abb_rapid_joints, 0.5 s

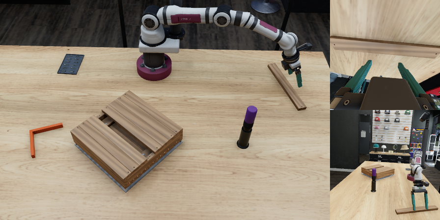R joints -78 74 37 0 57 129, 90 651 45, -11 39 -92, -96 -28 0, 78. Camera 1241 123 1080, -67 -4 -74, -5 100 -1
MoveAbsJ [-78.0,74.2,37.4,0.0,56.6,128.9], vmax, fine, tool0;
g_MoveTo 78.1;

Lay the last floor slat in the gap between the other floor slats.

MoveAbsJ [-78.0,75.9,37.0,0.8,55.0,128.8], vmax, fine, tool0;
